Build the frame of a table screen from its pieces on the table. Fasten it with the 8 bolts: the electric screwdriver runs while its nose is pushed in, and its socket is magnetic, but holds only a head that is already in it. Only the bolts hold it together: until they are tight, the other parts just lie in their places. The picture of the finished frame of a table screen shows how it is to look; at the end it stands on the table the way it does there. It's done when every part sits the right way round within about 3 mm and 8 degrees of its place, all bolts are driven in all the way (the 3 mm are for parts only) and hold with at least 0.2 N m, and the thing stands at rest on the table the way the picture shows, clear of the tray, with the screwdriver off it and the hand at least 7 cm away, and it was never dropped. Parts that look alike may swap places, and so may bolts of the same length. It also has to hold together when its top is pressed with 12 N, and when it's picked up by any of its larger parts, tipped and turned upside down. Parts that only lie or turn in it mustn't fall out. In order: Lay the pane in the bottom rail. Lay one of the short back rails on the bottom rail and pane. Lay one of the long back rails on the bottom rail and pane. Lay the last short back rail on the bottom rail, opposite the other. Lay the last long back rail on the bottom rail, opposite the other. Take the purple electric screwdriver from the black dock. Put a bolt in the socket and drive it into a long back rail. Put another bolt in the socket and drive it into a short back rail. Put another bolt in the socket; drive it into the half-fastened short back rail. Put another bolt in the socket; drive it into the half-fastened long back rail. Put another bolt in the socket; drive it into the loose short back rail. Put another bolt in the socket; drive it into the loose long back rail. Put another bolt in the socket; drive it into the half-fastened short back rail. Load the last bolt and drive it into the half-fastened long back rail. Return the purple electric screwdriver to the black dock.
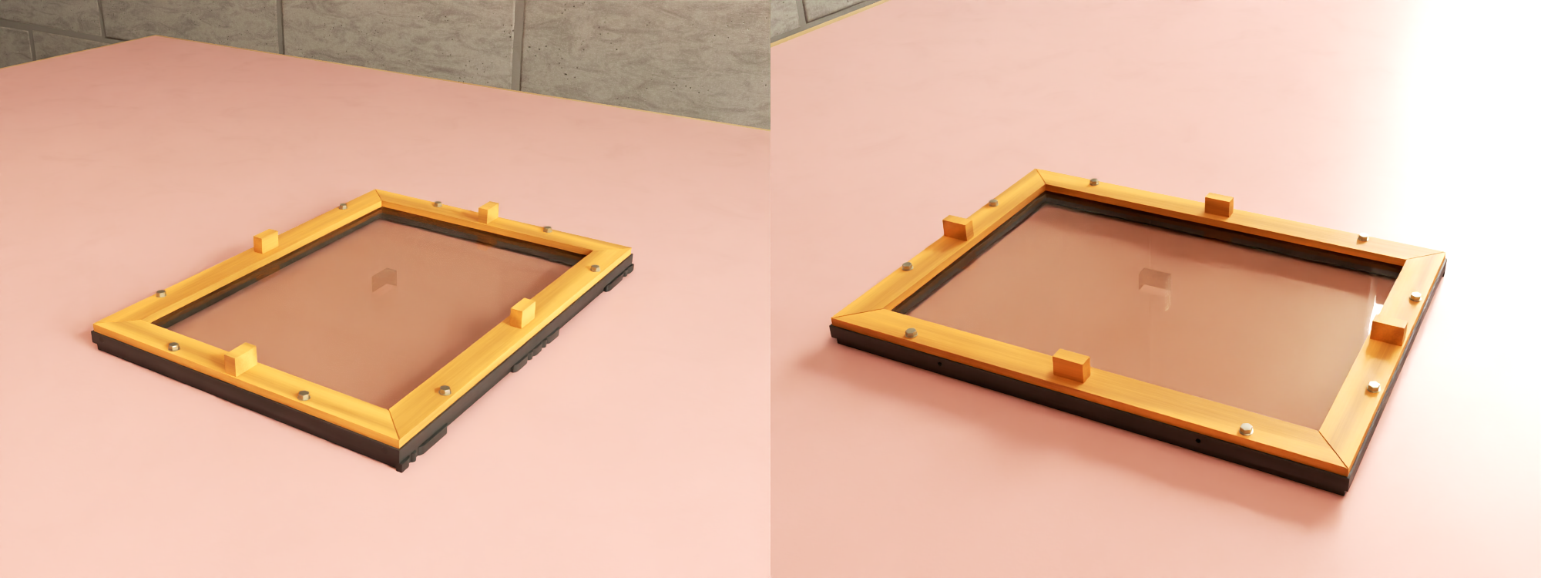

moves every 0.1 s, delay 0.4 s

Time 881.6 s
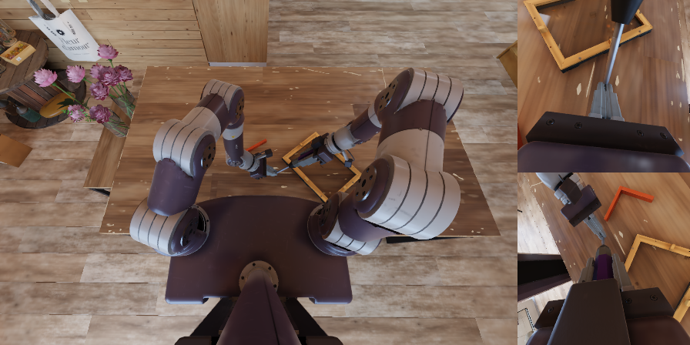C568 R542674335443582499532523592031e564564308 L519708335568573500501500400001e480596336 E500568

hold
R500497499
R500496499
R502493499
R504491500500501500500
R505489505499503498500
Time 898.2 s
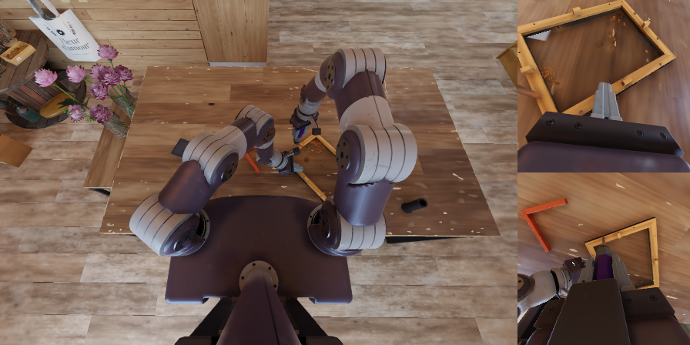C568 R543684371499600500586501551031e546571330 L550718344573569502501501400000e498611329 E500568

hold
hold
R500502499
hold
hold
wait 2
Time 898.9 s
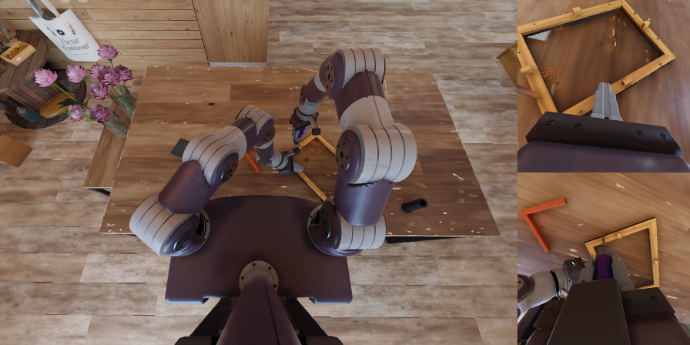C568 R543685371499600500586501550031e546571330 L550718344573569502501501400000e498611329 E500568

hold
hold
hold
hold
hold
Re500500505
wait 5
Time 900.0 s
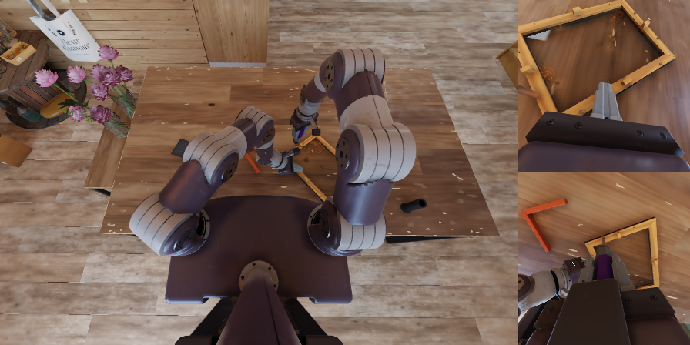C568 R543686371499600500586501550031e546572331 L550719344573569501501501400000e498613329 E500568

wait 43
R499502499
R499501499
R500500499
R500498499
R500495500
R500492500
R500486500
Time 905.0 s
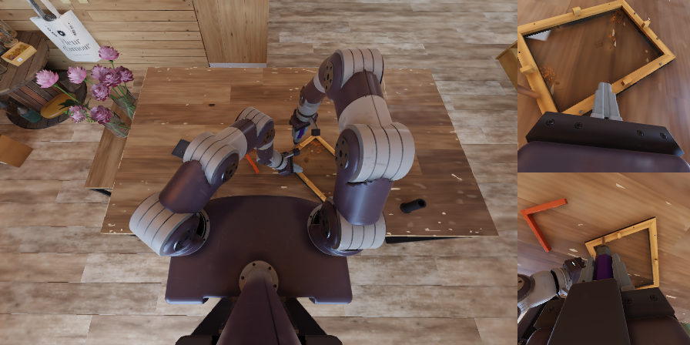C568 R543686371499600500586501550031e546572331 L550720344573569501501501400000e498613329 E500568

R499483499
R499483498 L499499498
R499485498 L499497499
R499488499 L499491499
R499492499 L497486499500502501514
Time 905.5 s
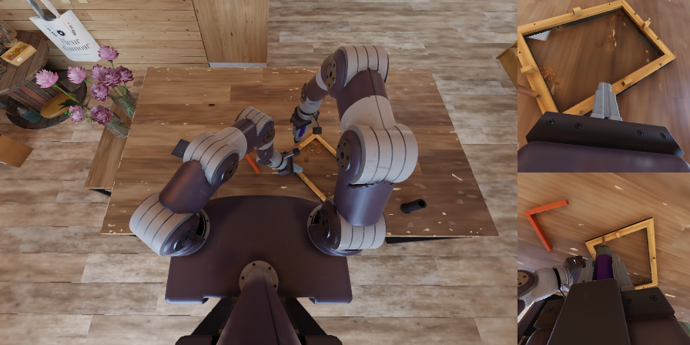C568 R544682371499600500586501550031e546569329 L550720343573569501501501400000e498613329 E500568

L492485499500506503508
L486486501501512504500
L479491502503518507500
L472496502504523509500
L467499503504527510500
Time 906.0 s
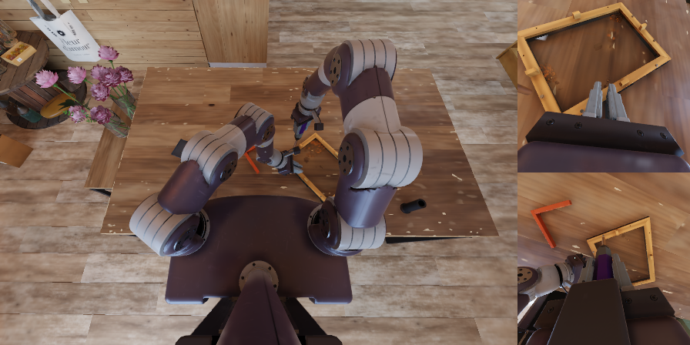C568 R543677371499600500586501550031e546565327 L549716343572570500499501400013e498609329 E500568

L465501504505529511500
L465501504507530511500
L466501504508530511500
L467501505508530510500
L468501506509531510500
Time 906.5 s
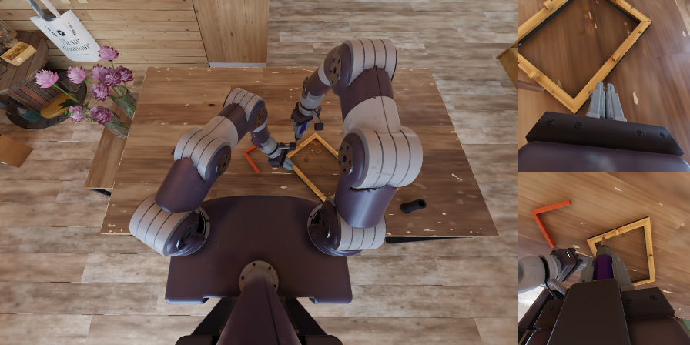C568 R543677371499600500586501550031e546565327 L536713344557580479461504408006e492602334 E500568

L468501507510531509500
L469501507510530508500
L469500508510530507500
L469500508511530507500
L469500509512529506500
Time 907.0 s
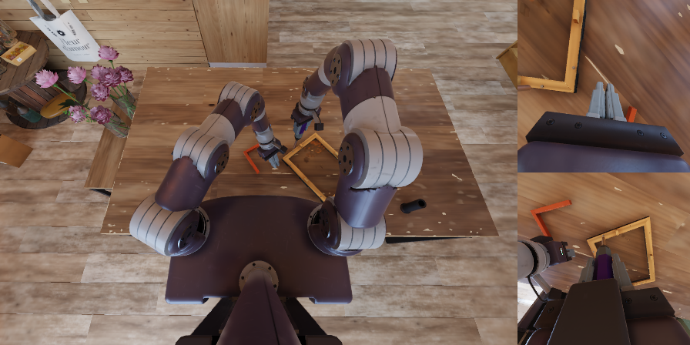C568 R543677371499600500586501550031e546565327 L519714347527591469418505443006e489599337 E500568

L468500510514525504500
L466500511517518502500
L465500512520510499500
L463498515523501496500
L460497516525495494500
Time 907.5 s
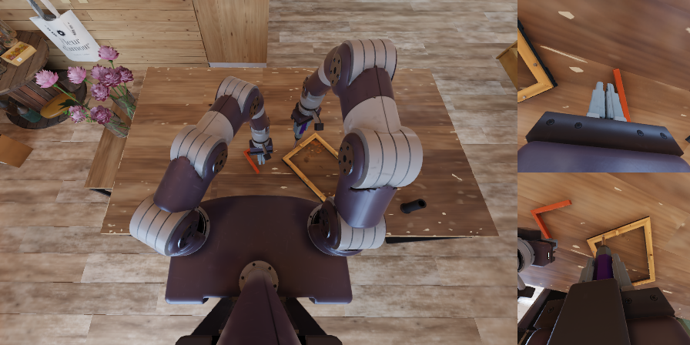C568 R543677371499600500586501550031e546565327 L503714352503598481400501493006e489595336 E500568

L458497516526492492500
L455498515524494493500
L454497515518500496500
L453497514512507499500
L453497512507514501500
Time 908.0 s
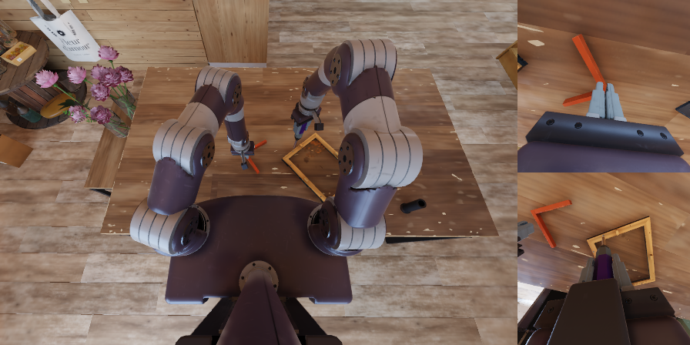C568 R543677371499600500586501550031e546565327 L483714360507598520400507502006e478589338 E500568

L453498511502520503500
L454499510498523505500
L455499509496525507500
L457499508496526508500
L459500507495526508500
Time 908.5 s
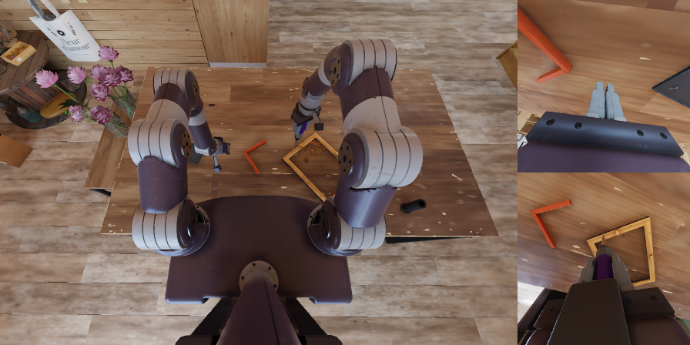C568 R544677371499600500586501550031e546565327 L459713368516590541402511516006e453592341 E500568

L463504505495524508500
L468507504496520507500
L478509503497515505500
L487509501498509504500
L495508499499504503500
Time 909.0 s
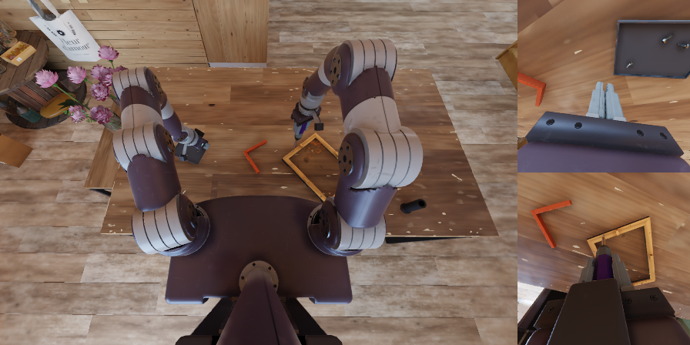C568 R544677371499600500586501550031e546565327 L436713373521594525419503558006e431591340 E500568

L500506499
hold
hold
L501499498
hold
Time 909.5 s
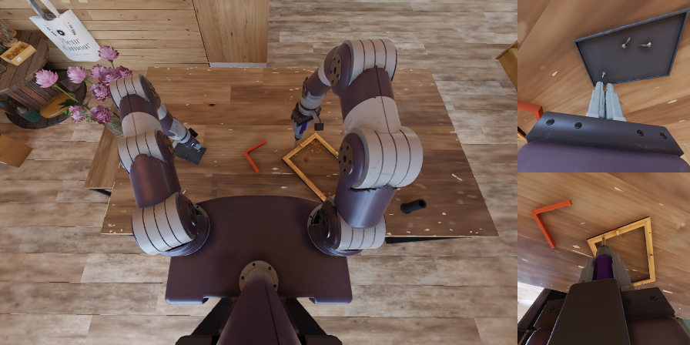C568 R544677370499600500586501550031e546565326 L428718374519597517431500573006e426597340 E500568

hold
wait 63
L501501498500501500500
L501503498
L501507498500502500500
L502510497500502500500
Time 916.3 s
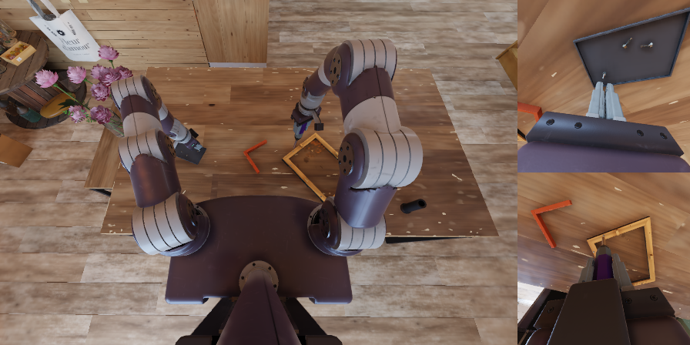C568 R544677371499600500586501550031e546565327 L428719374518597517431500573006e426598341 E500568

L502510498500502500500
L502508499
L501504499
L501502498
hold
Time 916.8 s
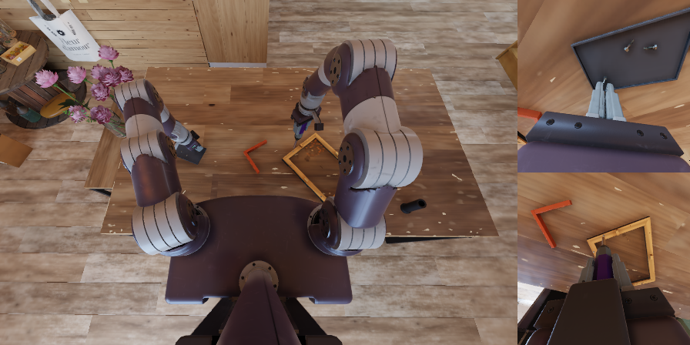C568 R544677371499600500586501550031e546565326 L428723374519597516434500575006e426601341 E500568

hold
hold
L500500499500500500494
hold
hold
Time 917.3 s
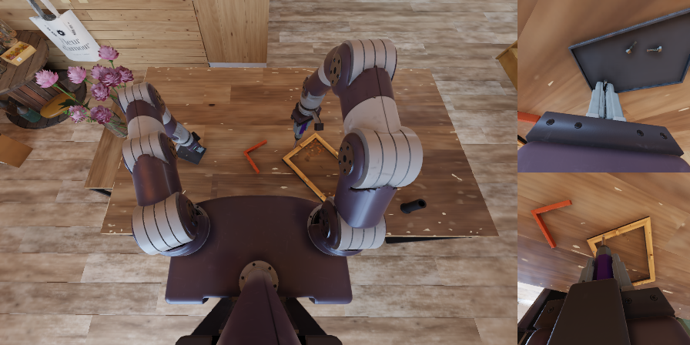C568 R544677371499600500586501550031e546565327 L429725374519597516434500575006e426604341 E500568

hold
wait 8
L501499498
R501498497500501501500 L501496499
R501497494500503503500 L501492499500501500500
R502495489499504505500 L503486498501503500500
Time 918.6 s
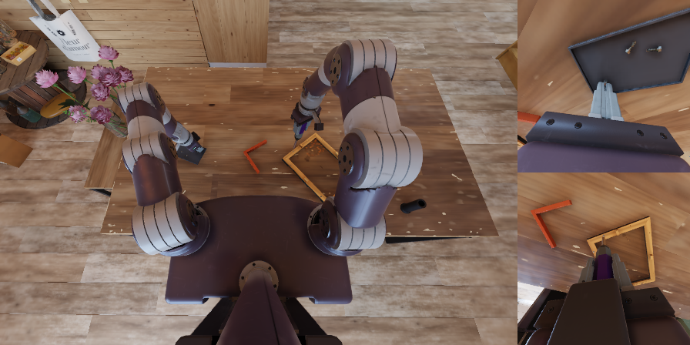C568 R544677371499600500586501550031e546565327 L428725374519597516434500575001e426604341 E500568

R502494485498505506500 L506482497502506500500
R502494481498507508500 L512482493503512501500
R502495478498508509500 L518482491504519501500
R502495478497509510500 L523484488505525502500
R502494479497509510500 L527486487506529502500
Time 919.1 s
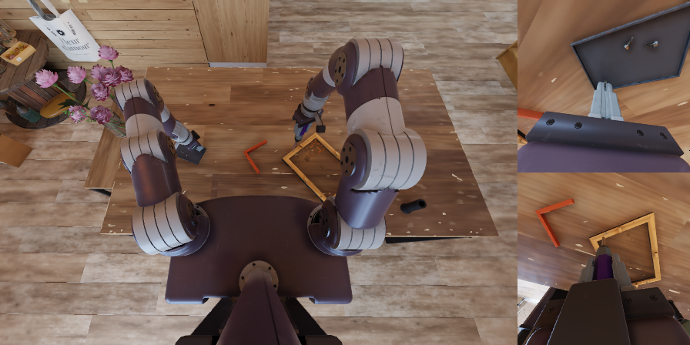C568 R544676368494600499588506547031e548564325 L429721374519597516436500577001e426601341 E500568

R502494479497508510500 L528488487507531502500
R502494478497508510500 L528490487507531502500
R502494479497508509500 L527490487508531502500
R503494480497508509500 L527491486508532502500
R502495480497508510500 L528491486509532502500
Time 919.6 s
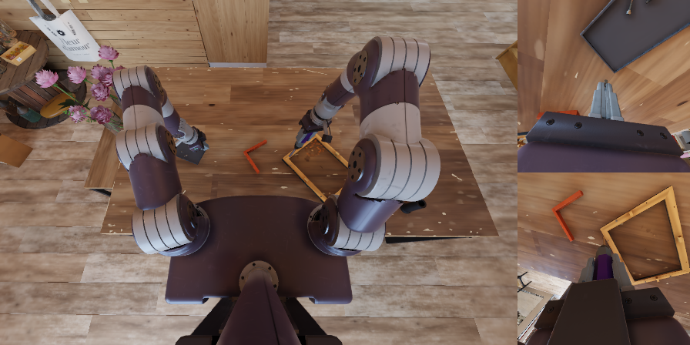C568 R545674357477597497592523532031e554560321 L440713369523596516474490596001e431591341 E500568

R502494480498509510500 L528492487509531502500e516493499
R502493479498508509500 L527493487509531501500
R502493480497508509500 L526494487509531501500
R501494482497507508500 L526495487509531502500
R501495484498506507500 L526495487510531502500
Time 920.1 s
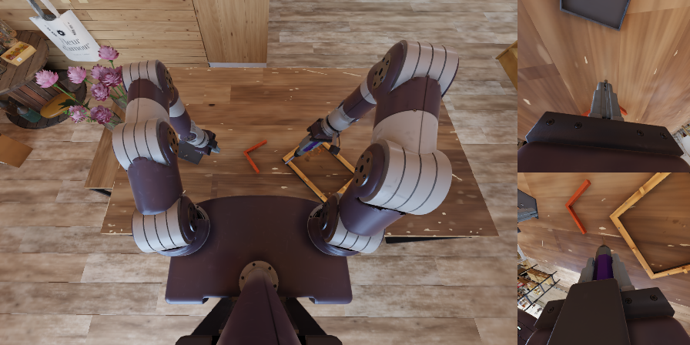C568 R546672347459591498590541516031e561559316 L455708363528595516531475592001e440586339 E500568

R501496489499504505500 L527496486510531501500
R501497492499503503500 L527496487510531501500
L526497487510531501500
R500498498500500501500 L526497487510531501500
L525498487510530500500
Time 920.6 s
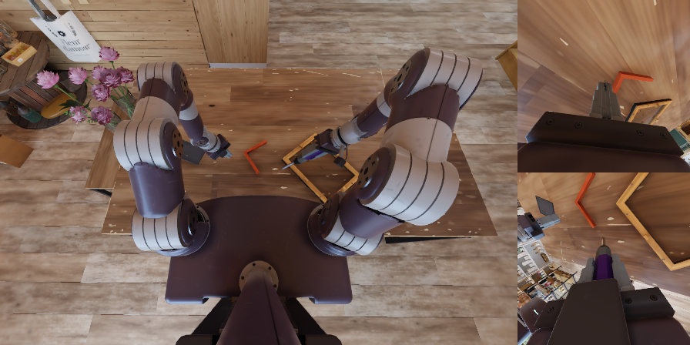C568 R546670338446584501584554502031e567559311 L469707357533593515576465555001e449584337 E500568

L524499488511530500500
L524499488512530500500
L525499487512530500500
L526500487511530500500
L525501487511530499500
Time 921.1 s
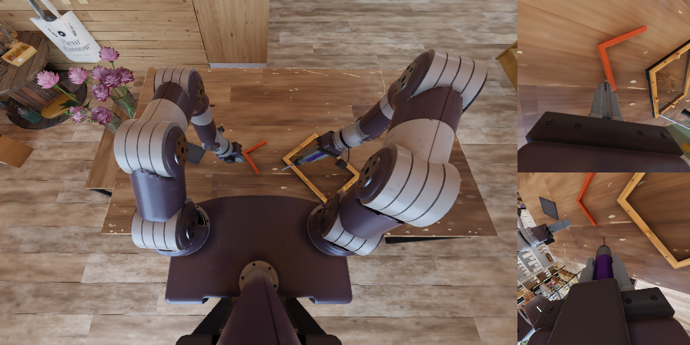C568 R547670336444583501583556501031e568559310 L483706350538592512592462498001e459584333 E500568

L524502488512530499500
L524502488513530499500
L525503487513529499500
L525503487513529498500
L525504488513529498500
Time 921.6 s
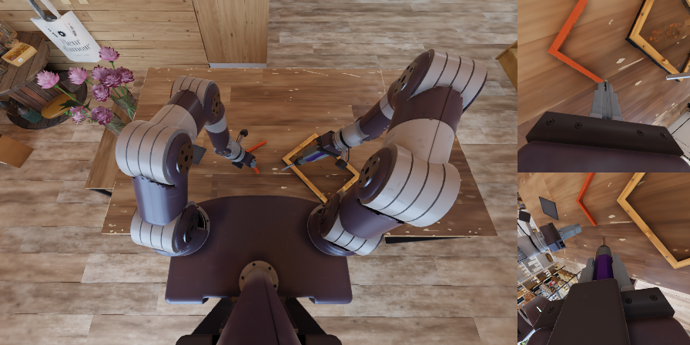C568 R547670337444583501583556501031e568559310 L497706344544590508575469441001e467586328 E500568

L524505489512528498500
L521505490511526498500
L517503491510521498500
L511502493507515499500
R499498499 L507500495504509499500e502504493
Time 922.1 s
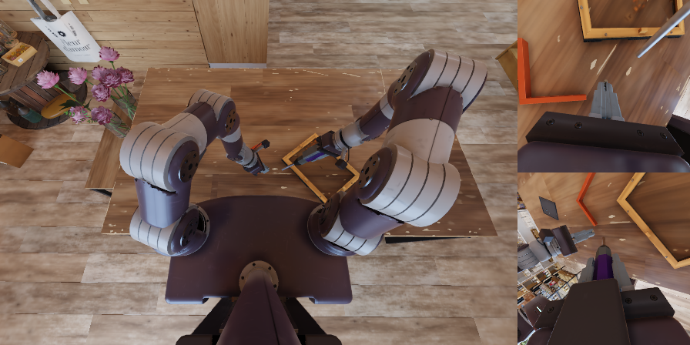C568 R547670337444583501583556501031e568559311 L511709339548587504531487406001e476590322 E500568

L503500497502504499500
hold
hold
L499499499500500500500
hold
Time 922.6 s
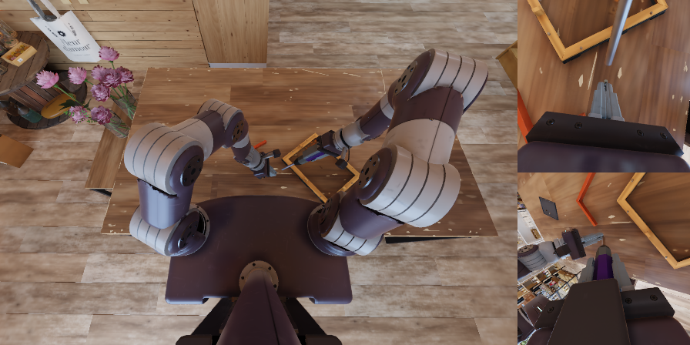C568 R547669337444583501583556501031e568558310 L518710335551586501501500400001e480593318 E500568

L499499499
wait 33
R497501498
R495504497
R492507496
R491509496
R492508497
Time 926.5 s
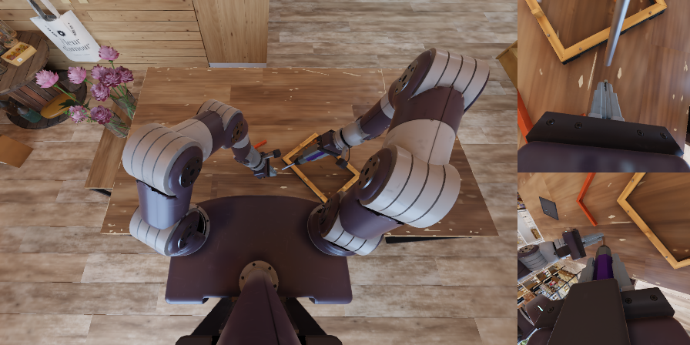C568 R547669337444583501583556501031e568558310 L518710335551586501501500400001e480593318 E500568

R494505498
R496503498 L499498499
R497502498
R497501499
hold
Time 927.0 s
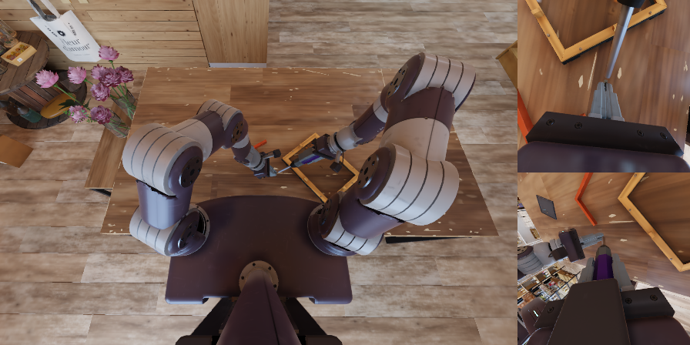C568 R543674336444583501583556501031e567561312 L518710335551586501501500400001e480593318 E500568

hold
R499499499
hold
hold
hold
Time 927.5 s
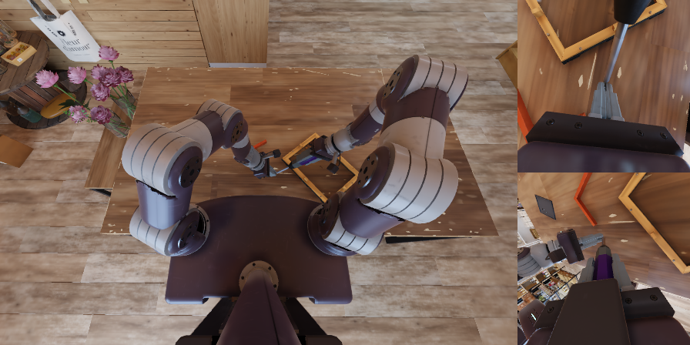C568 R542676335444583501583556501031e566562313 L518709335551586501501500400001e480593318 E500568

R498499499
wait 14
R498498499
hold
hold
hold
R499499500
hold
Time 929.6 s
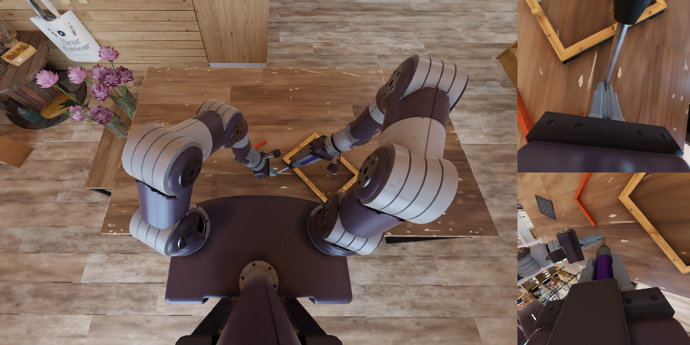C568 R542675335444583501583556501031e566562313 L518709335551586501501500400001e480593318 E500568

hold
R499499499
hold
hold
hold
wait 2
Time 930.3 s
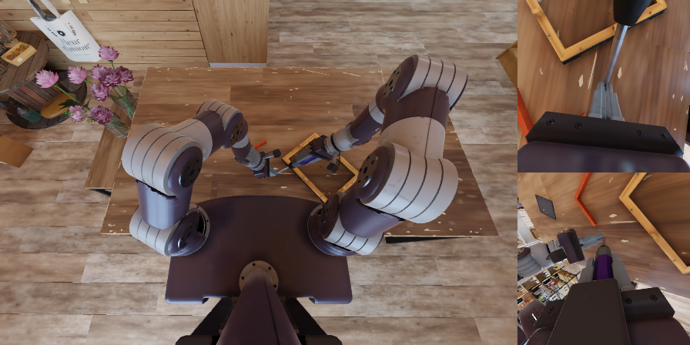C568 R542675336444583501583556501031e566562313 L518709335551586501501500400001e480593318 E500568

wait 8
R499499499502498500500
R499499499506492500500
R499499499509486500500
R498499499511484500500
R498499499511484500500
R499499499511484500500
R499500499511484500500
R499499499511484500500
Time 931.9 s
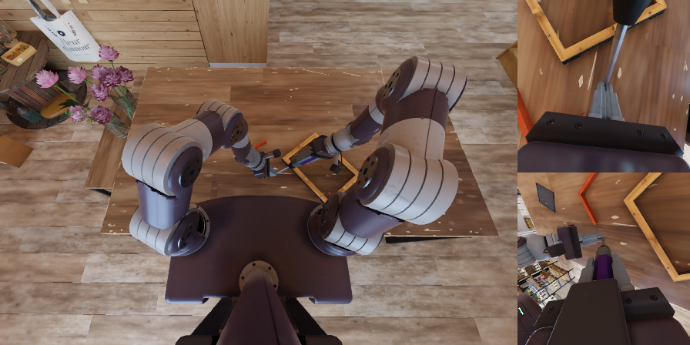C568 R542676336444583500581555518031e566563312 L518709335551586501501500400001e480593318 E500568

R499499499511484500500
R499499499511484500500
R498500498511484500500
R499499499511484499500
R499499499511484499500
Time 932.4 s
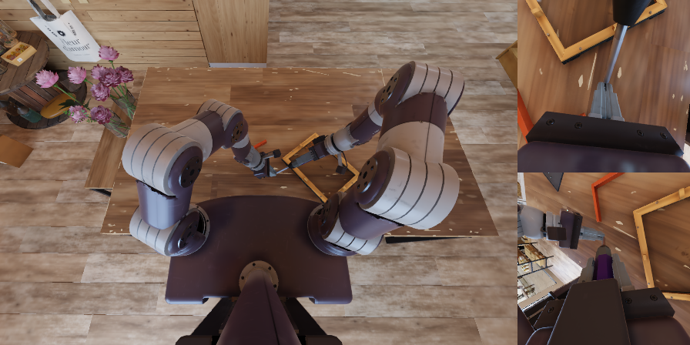C568 R542676336444583500571548552031e565564311 L518709335551586501501500400001e480593318 E500568

R499499499511484500500
R499499499511484500500
R499499499510484500500
R499499499510487500500
R499499499505493500500
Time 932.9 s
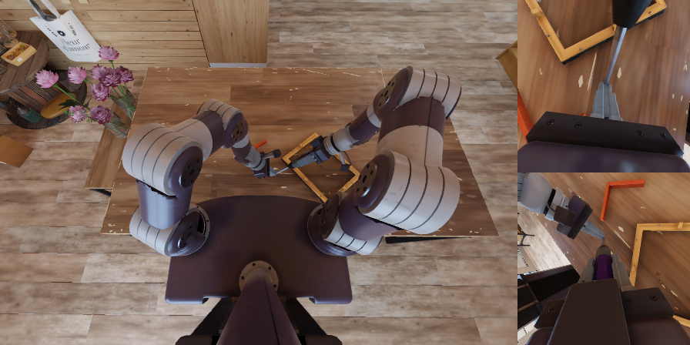C568 R541676336444583500551534579031e564565309 L518709335551586501501500400000e480593318 E500568

hold
hold
hold
hold
hold
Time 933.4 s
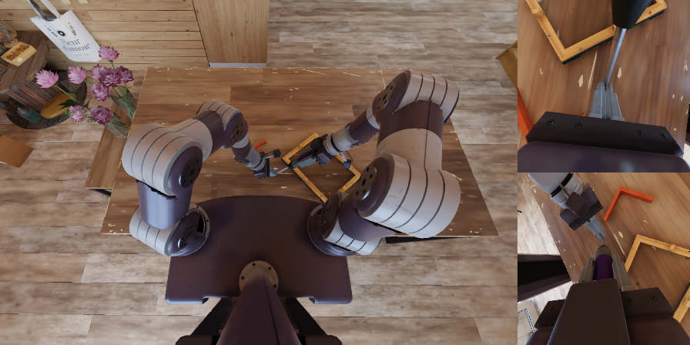C568 R541676336443582500532522592031e564566308 L518709335551586501501500400001e480593318 E500568

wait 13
L500500499500500500515
L500500499500500500508
hold
hold
hold
hold
L499499499
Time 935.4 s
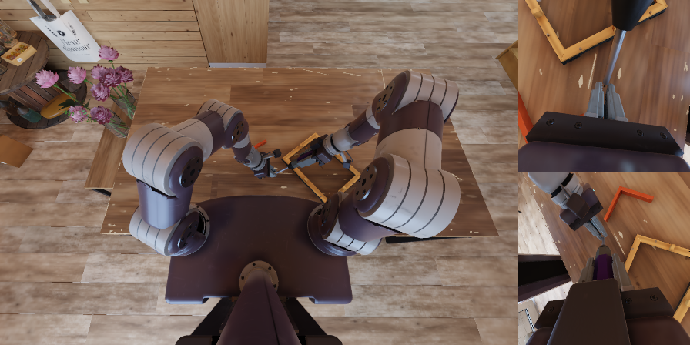C568 R541676336444583500532522592031e564566308 L518710335551586501501500400009e480593318 E500568

R500497499
R500495498
R502493498
R505491498
R510490500500501499500
R515490502500502498500 L501499500
R521492503499504496500 L507499501e502503496
R526495505498506494500 L516500503500500499500
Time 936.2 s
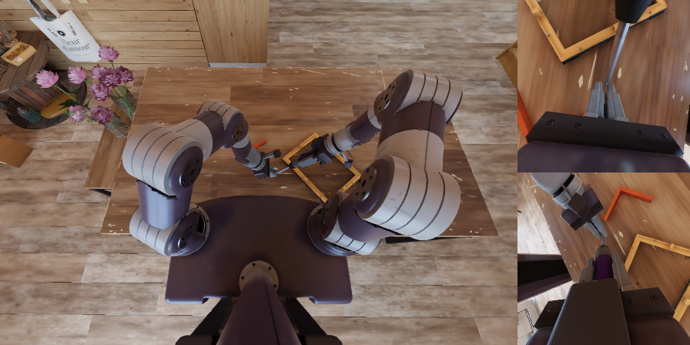C568 R542675335444583500532522592031e564565308 L518710335551586501501500400009e480593318 E500568

R530497506497508493500 L526500505
R533498507497509492500 L535500507500500498500
R535500507497509491500 L542500509
R535500506497509491500 L546501509501500498500
R535499506498510491500 L547501509501500498500
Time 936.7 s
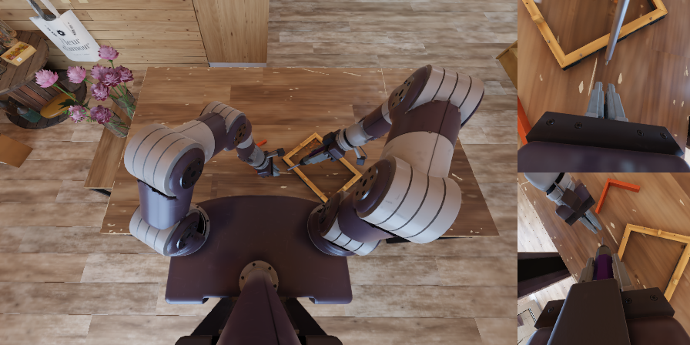C568 R553671337450586502540521589031e567561305 L523709336551586500501500400009e481594317 E500568

R535499506498510491500 L546500510500500498491
R535499506497510491500 L547499511500500497500
R535499507497509491500 L547500510
R535499507497509491500 L547500510501499497500
R535500506497510491500 L546501509
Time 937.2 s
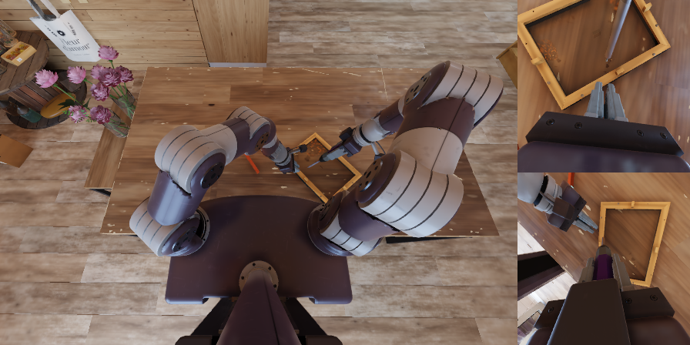C568 R572671341464593505558518579031e572560305 L546710342553585501501500400009e494599317 E500568

R535499506498510491500 L538503508501500498500
R536499506498510491500 L528506508
R535499506497509491500 L517509506500500498500
R534499506497509491500 L509511503
R530501505498508492500 L503510501
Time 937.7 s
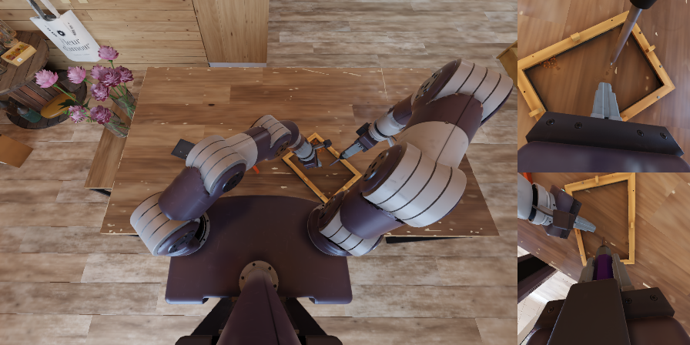C568 R591672345481598504574512567031e576560307 L571711347556583501501500400000e507607318 E500568

R524503504499507494500 L500507499
R516505502499505495500 L499505499
R509507501 L499503499
R503507501500501498500 L498501499
R500505500 L498501499
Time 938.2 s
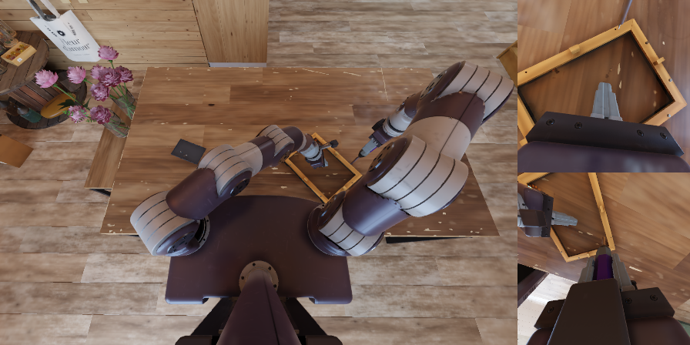C568 R609673348495600501584503554031e581564310 L578717349557582500501500400000e510617318 E500568

hold
R499499499
hold
hold
hold
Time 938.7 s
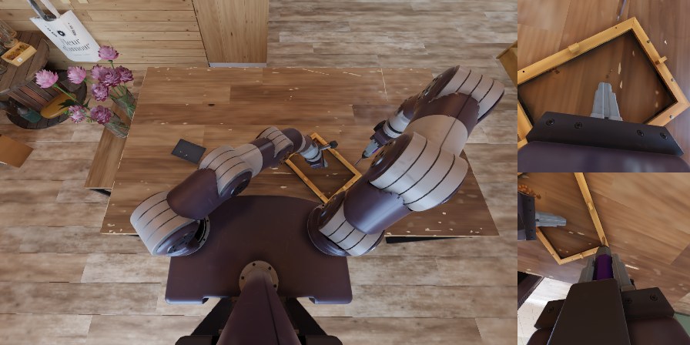C568 R613677349499600500586500551031e584568312 L579718350558582500501500400000e510619318 E500568

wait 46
R500500498
R500503498
R500506498
R500506498
R500505498
R499503498
R499501499
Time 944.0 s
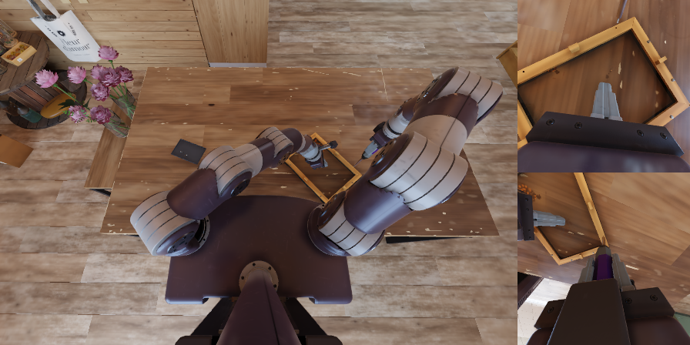C568 R613679349499600500586501551031e584569313 L579718350558582500501500400000e510619318 E500568

R499500499
hold
hold
hold
hold
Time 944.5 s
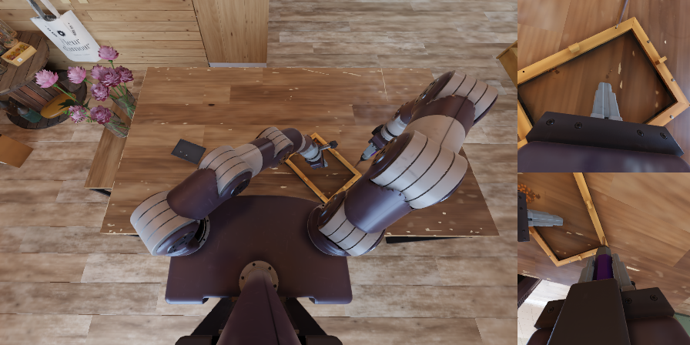C568 R613682348499600500586500551031e585571313 L579718350558582500501500400000e510619318 E500568

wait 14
R499499499
hold
R498499499
hold
hold
R499500500
hold
hold
hold
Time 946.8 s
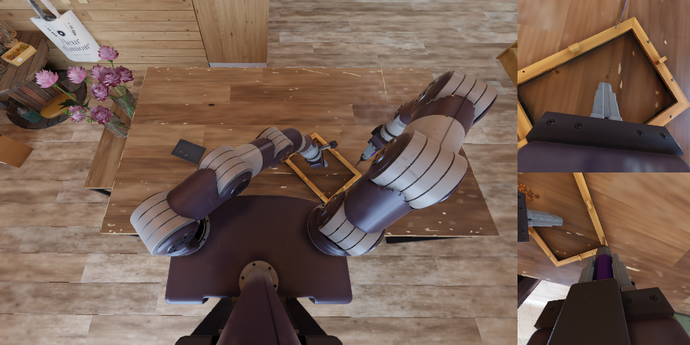C568 R613682348500600500586500551031e585571313 L579718350558582500501500400000e510620318 E500568

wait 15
R498499499
R498498499
hold
R499498499
hold
hold
